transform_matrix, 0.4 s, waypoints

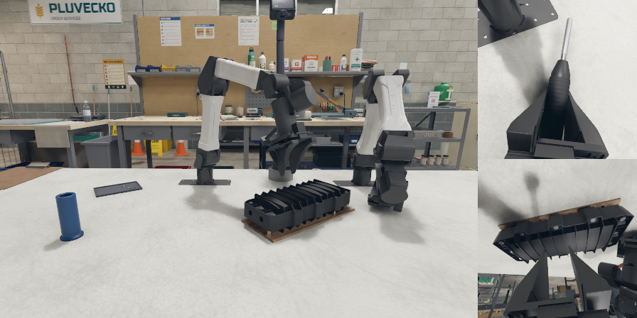R 306 -25 117, 34 23 -91, -57 82 -1, 40. L 236 317 18, -45 35 -82, 61 79 0, 35. Camera 1019 -143 312, -97 -3 -22, -3 100 0
right matrix: -0.746 -0.571 0.342 0.306 -0.524 0.821 0.228 -0.025 -0.411 -0.010 -0.912 0.117; gripper: 0.040
left matrix: -0.651 0.609 -0.454 0.236 0.498 0.793 0.350 0.317 0.573 0.001 -0.820 0.018; gripper: 0.035

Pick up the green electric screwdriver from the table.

right matrix: -0.744 -0.575 0.339 0.308 -0.532 0.818 0.219 -0.029 -0.404 -0.018 -0.915 0.117; gripper: 0.022
left matrix: -0.656 0.609 -0.446 0.236 0.497 0.793 0.351 0.317 0.568 0.008 -0.823 0.018; gripper: 0.025
